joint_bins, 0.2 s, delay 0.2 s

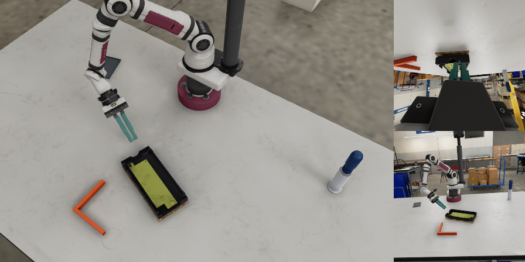R joints 39 46 115 38 68 12, 335 -50 66, 24 72 -65, -90 41 13, 6. Camera 766 509 1086, -47 -32 -83, -56 83 0

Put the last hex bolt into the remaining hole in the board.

119 141 124 139 143 104 0
